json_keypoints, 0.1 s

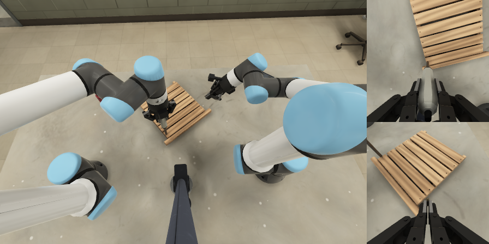R 415 -166 115, 5 57 -82, 99 -14 -4, 2. L 247 67 213, 0 -2 -100, 38 -93 2, 27. Camera -97 -3 844, 45 -2 -89, -5 -100 0
{"right": {"points": [409.2, -234.6, 213.1, 404.0, -164.6, 115.1, 425.7, -167.7, 114.2]}, "left": {"points": [247.3, 69.0, 332.7, 256.2, 45.6, 213.1, 238.6, 88.7, 212.4]}}

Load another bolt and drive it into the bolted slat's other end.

{"right": {"points": [395.2, -199.5, 197.6, 385.9, -120.5, 107.2, 405.9, -121.3, 106.6]}, "left": {"points": [246.7, 65.4, 331.7, 253.3, 47.1, 211.9, 239.4, 81.2, 211.6]}}
